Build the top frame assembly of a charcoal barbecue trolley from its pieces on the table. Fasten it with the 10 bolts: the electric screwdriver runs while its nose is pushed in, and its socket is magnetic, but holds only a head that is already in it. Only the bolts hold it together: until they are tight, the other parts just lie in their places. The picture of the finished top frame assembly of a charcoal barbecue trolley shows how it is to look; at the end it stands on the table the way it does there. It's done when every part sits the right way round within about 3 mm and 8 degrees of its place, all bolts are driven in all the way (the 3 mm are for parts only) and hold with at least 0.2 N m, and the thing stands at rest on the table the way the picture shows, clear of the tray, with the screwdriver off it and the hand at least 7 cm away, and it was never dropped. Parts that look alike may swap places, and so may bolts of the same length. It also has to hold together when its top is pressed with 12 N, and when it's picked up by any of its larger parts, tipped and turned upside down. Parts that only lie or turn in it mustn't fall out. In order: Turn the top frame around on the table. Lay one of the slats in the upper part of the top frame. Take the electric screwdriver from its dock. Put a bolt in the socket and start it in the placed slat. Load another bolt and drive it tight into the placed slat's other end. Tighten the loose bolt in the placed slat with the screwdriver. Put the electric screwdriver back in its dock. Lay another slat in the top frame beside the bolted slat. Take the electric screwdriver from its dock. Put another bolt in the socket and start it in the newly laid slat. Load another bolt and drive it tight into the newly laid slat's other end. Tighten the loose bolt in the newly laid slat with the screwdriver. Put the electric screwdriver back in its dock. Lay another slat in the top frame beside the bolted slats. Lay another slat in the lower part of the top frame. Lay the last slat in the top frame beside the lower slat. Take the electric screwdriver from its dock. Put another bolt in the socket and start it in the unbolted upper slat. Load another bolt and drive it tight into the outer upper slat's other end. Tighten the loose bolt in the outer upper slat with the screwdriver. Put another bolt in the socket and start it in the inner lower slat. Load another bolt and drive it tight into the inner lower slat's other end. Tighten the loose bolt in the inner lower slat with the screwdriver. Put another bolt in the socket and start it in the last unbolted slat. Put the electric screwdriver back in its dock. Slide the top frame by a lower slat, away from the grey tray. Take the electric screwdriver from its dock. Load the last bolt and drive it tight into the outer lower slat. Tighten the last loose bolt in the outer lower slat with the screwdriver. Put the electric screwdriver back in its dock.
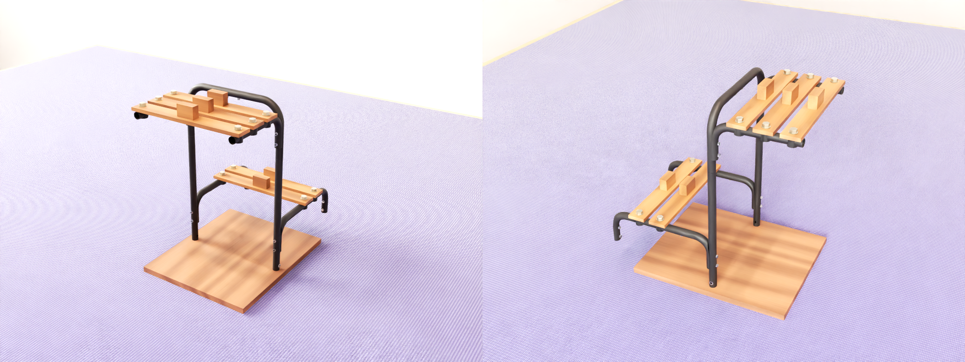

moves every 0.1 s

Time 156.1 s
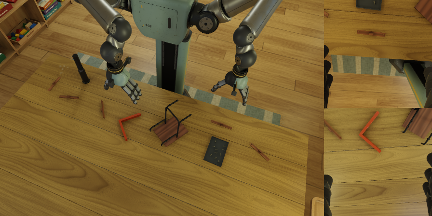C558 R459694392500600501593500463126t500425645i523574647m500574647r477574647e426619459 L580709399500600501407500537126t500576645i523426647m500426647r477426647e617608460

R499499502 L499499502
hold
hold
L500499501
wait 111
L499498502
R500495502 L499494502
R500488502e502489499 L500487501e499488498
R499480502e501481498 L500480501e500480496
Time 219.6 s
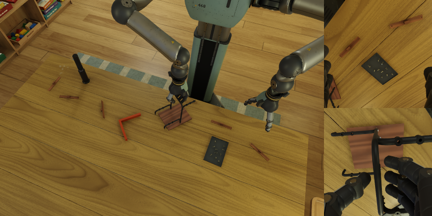C558 R522741414500600501588500548017t500481645i523517647m500516647r477516647e466634447 L612719377500600500532500405126t500576645i523426647m500426647r477426647e672617407

Rt500504500i500495500m500495500r500495500
Rt500504500i500495500m500495500r500495500
Rt500504500i500495500m500495500r500495500
Rt500504500i500495500m500495500r500495500
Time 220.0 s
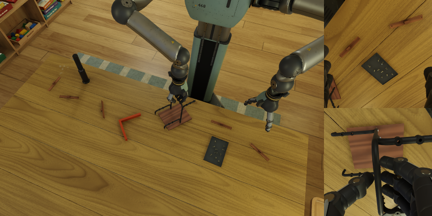C558 R522741414500600501588500548007t500486645i523511647m500510647r477510647e466634447 L612719377500600500532500405126t500576645i523426647m500426647r477426647e672617407

Rt500504500i500495500m500495500r500495500
Rt500504500i500495500m500495500r500495500
Rt500504500i500495500r500496500
Rt500504501
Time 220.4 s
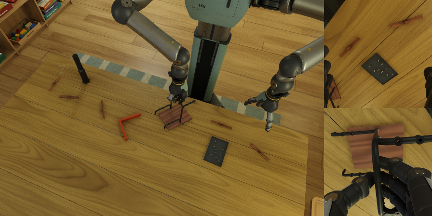C558 R522741414500600501588500548000t500490645i523505647m500506647r477505647e466634447 L612719377500600500532500405126t500576645i523426647m500426647r477426647e672617407

Rt500504501
Rt500502499m500497499r500498499
Rt500506497i500497499m500495498r500497499
Rt500509495i500496498m500493497r500495498
Rt500513494i500494497m500491496r500494497
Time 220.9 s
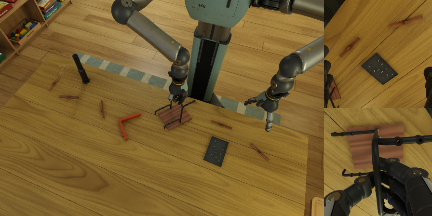C558 R522741414500600501588500548000t500493644i523501645m500506647r477501645e466634447 L612719377500600500532500405126t500576645i523426647m500426647r477426647e672617407

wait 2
Rr500499500
Rt500509495
hold
R499498501m500490496
R499496501e501495499
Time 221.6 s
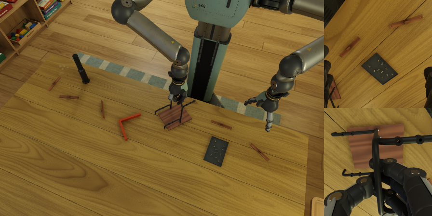C558 R522740414500600501588500548000t500495644i523498644m500508648r477498644e466634447 L612719377500600500532500405126t500576645i523426647m500426647r477426647e672617407

R500494502 Le498499499
R500492502i500498500m500488496r500498500e500494500
R499490502
R499486500
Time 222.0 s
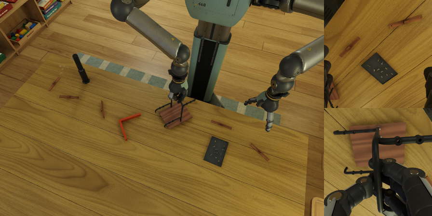C558 R522737414500600501588500548000t500495644i523497644m500507648r477497644e466630447 L613719377500600500532500405126t500576645i523426647m500426647r477426647e672615407

R500491502
R500492501m500488495
R499494501
R499496501
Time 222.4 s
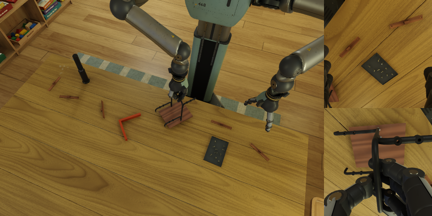C558 R522734414500600500588500548000t500495644i523497644m500507648r477497644e465629447 L613719377500600500532500405126t500576645i523426647m500426647r477426647e672615407

Rt500510495
hold
hold
hold
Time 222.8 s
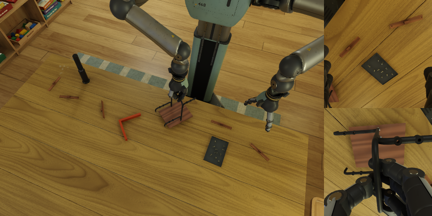C558 R522734414500600501588500548000t500495644i523497644m500507648r477497644e465629447 L612719377500600500532500405126t500576645i523426647m500426647r477426647e672615407

hold
hold
hold
hold
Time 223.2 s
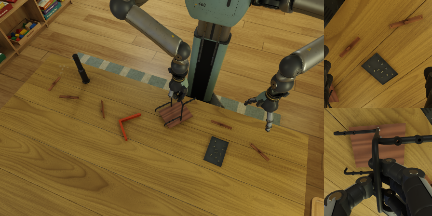C558 R522734414500600501588500548000t500495644i523497644m500507648r477497644e465629447 L612719377500600500532500405126t500576645i523426647m500426647r477426647e672615407

hold
hold
hold
hold
